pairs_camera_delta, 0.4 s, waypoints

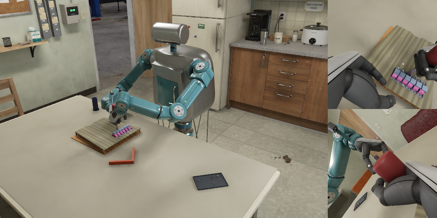R -228 29 1671, 94 16 -30, -34 47 -81, 0, tips 35 65 103, 20 39 66, 5 39 65. L -236 63 1565, 30 31 90, 84 -54 -9, 14, tips 15 -26 124, 15 -68 125, 7 -44 74. Base. Camera 899, -3 -90 -43

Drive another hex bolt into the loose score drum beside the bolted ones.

R: position x=+0 y=-7 z=-3 rotation rx=-0.3 ry=+0.2 rz=-0.5 thumb thumb_x=-1 thumb_y=+1 thumb_z=-1 index index_x=+2 index_y=+9 index_z=-9 middle middle_x=+1 middle_y=+8 middle_z=-7 | L: position x=+0 y=+0 z=+0 rotation rx=+0.1 ry=-0.1 rz=+0.1 grip=-1 thumb thumb_x=+0 thumb_y=+0 thumb_z=+0 index index_x=+0 index_y=+1 index_z=+0 middle middle_x=+0 middle_y=+0 middle_z=+0 | base forward=+0 left=-1 turn_left=+0.0
